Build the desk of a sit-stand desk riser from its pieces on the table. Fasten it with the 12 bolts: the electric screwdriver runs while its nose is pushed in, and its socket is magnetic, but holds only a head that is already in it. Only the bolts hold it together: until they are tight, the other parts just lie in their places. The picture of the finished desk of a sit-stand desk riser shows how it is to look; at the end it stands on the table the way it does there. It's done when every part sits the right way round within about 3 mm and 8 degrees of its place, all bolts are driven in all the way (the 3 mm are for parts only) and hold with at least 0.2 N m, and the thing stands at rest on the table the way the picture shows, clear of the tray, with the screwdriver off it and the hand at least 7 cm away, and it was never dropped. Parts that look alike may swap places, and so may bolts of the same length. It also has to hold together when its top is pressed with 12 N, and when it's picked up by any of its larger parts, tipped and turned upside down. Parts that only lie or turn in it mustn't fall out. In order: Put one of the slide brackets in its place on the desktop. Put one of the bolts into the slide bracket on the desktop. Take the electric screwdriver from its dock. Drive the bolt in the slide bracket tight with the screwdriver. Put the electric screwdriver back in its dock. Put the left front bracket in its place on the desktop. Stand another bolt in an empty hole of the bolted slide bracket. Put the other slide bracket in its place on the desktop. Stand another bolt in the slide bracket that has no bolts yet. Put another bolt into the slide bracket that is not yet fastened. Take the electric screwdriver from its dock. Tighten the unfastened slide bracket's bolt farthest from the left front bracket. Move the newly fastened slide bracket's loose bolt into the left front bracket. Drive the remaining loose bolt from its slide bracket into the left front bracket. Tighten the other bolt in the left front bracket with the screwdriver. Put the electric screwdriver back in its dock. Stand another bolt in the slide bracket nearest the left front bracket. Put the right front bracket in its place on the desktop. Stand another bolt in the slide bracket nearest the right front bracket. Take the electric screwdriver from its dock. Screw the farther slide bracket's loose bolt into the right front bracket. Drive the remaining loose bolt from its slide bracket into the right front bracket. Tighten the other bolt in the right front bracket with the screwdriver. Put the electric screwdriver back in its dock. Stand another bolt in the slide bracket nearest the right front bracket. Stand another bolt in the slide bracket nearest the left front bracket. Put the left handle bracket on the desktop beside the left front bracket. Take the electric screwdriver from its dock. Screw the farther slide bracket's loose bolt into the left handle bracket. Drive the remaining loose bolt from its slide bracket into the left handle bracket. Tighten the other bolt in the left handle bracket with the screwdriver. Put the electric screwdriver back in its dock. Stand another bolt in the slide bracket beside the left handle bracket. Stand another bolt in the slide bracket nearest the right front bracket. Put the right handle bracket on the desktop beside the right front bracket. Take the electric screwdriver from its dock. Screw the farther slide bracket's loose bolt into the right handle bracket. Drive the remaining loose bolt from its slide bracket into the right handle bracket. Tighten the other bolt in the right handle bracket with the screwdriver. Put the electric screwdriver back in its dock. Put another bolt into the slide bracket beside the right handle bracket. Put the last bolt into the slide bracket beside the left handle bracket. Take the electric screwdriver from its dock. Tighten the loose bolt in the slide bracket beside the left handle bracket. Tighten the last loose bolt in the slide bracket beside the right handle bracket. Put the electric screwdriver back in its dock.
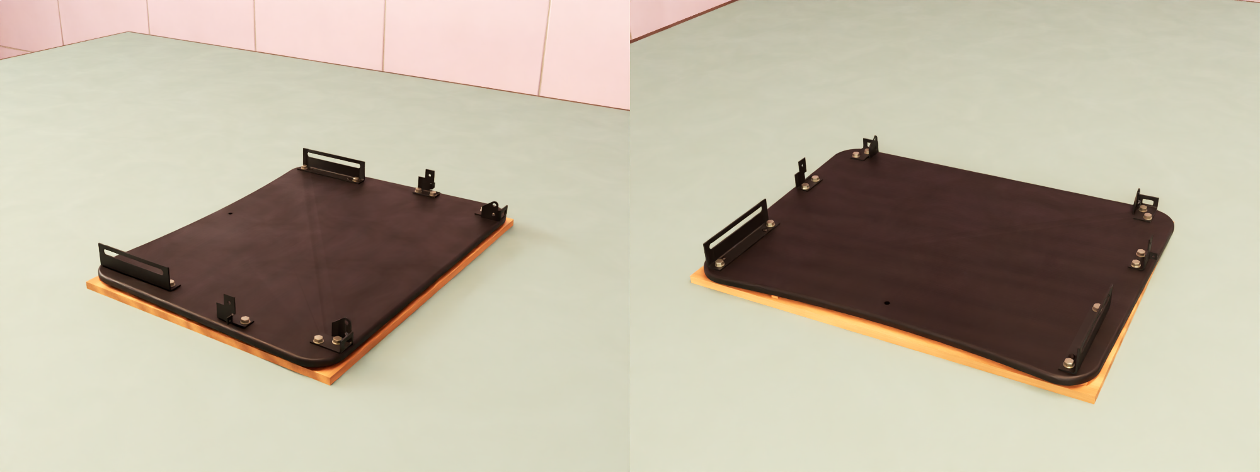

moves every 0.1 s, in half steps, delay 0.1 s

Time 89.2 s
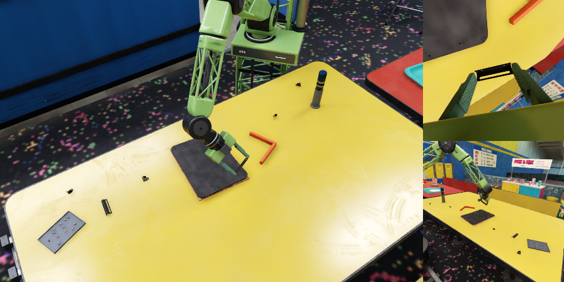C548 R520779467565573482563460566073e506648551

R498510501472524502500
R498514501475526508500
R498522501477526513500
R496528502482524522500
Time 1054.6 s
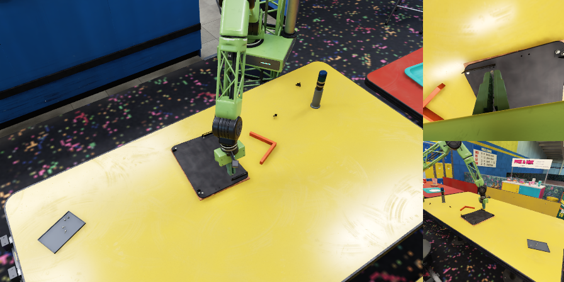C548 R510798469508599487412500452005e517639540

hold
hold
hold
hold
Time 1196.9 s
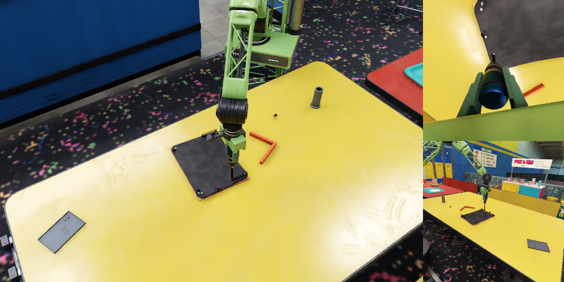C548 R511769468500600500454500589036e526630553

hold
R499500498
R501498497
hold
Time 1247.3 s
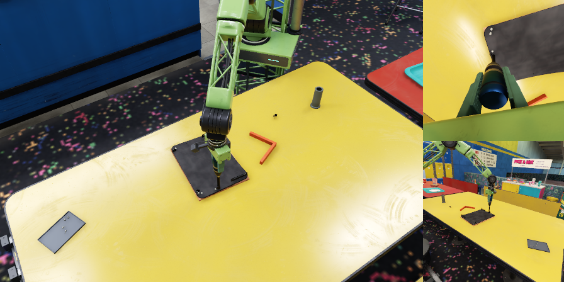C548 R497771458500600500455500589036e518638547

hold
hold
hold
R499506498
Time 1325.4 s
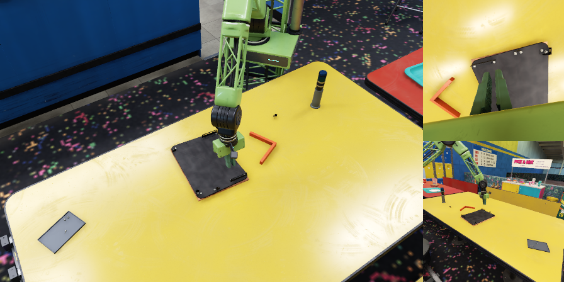C548 R509784469507599487411500454010e521633550

hold
hold
hold
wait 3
B504497495
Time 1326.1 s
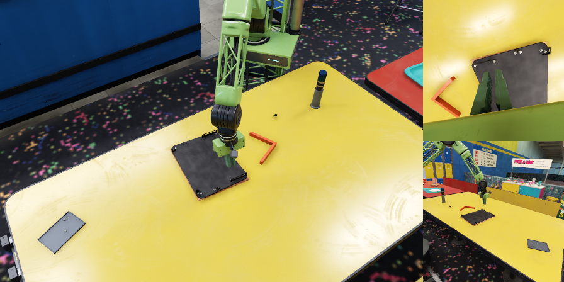C548 R509783469507599487411501454010e521633551

B513490481
B525481464
B533475453
B534475454
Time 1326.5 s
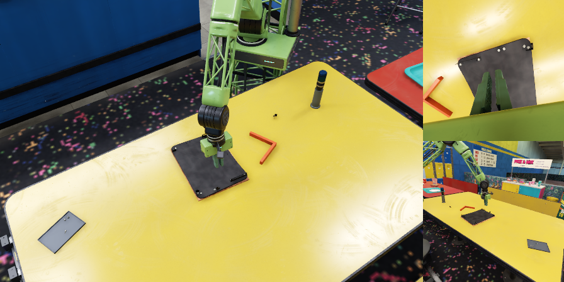C548 R492783468506599486409500459010e507633549

B527483465
B513493483
hold
hold
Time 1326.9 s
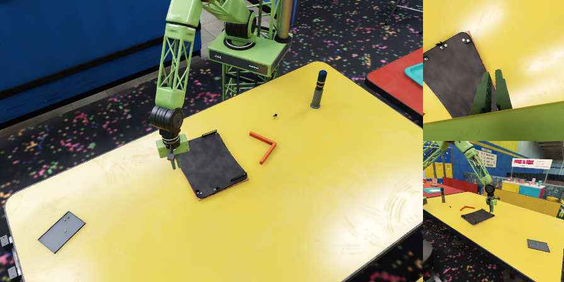C548 R456784467506599486405501469010e481633546

hold
hold
hold
hold
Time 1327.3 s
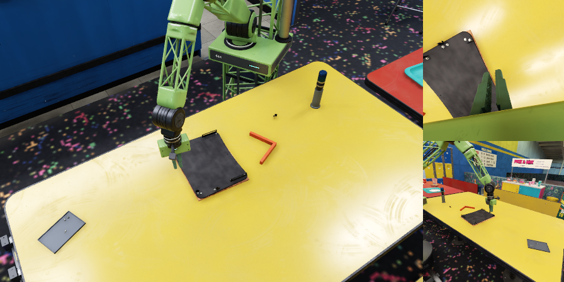C548 R458783468505599486405501468010e482633547

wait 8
R499500498500502500500
R494498496499506498500
R488494493498512496504
R477490489495522494500
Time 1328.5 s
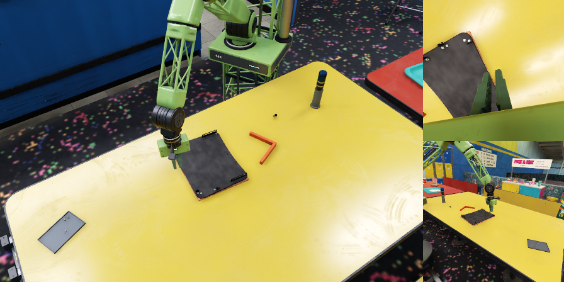C548 R457783467506599485405501470010e481633547

R471490485494528492500
R468490484495532489500
R468492480495534489500
R467492478495536489500
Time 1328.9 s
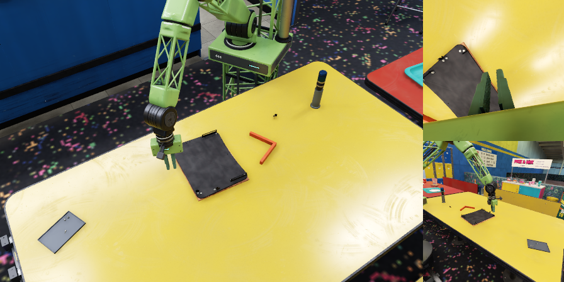C548 R452781464508598481401506489014e477634548

R468494480495536489500
R468494480494536487500
R466494481494534487504
R465496481494534487500
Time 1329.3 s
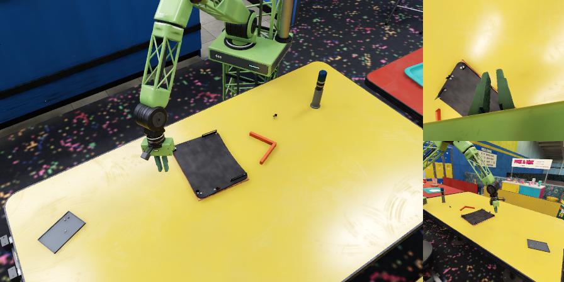C548 R445779460510596474402515516014e472636548

R465496481494534487500
R463496482494534487500
R463498482493534486500
R465498481495534485500
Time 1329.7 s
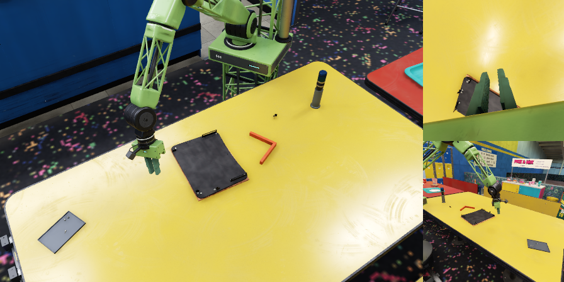C548 R437778456512594468411525539018e467638549

R464498480495534485500
R464498480495534485500
R463500482495534485504
R464500480495532485500
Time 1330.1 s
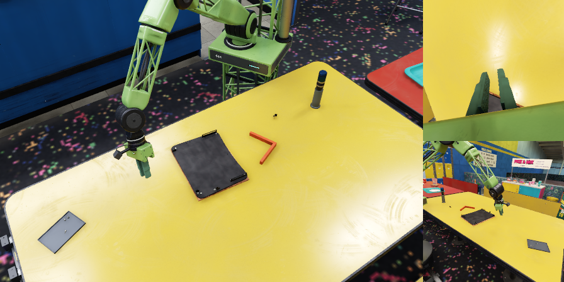C548 R429778452513591461428536559018e461641549

R464500480495532485500
R464500480494532483500
R464500480494532483500
R464504480494532483500
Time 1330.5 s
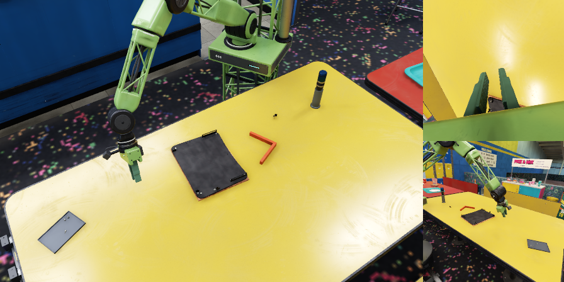C548 R421778447514588454449546573022e456645549

R463504478494532483500
R461504479494532483500
R463504478493532481500
R463506478495532480500
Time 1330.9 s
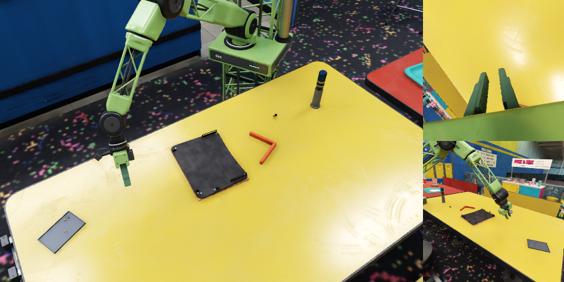C548 R413779443513584448475554580022e451649549

R462508481495532480505
R462506481493532481500
R462508481493530481497
R461510479492530479500
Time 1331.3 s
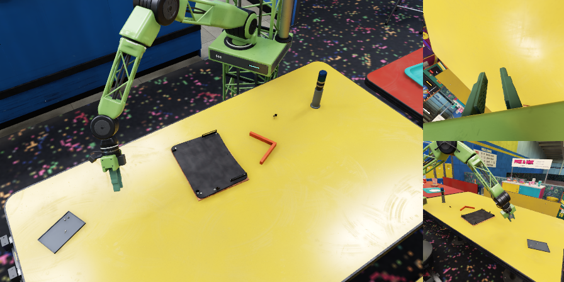C548 R405780438512580441503559581027e446655548

R461508479494530478500
R462508481494530478500
R461510479492530479500
R462512481492530479500
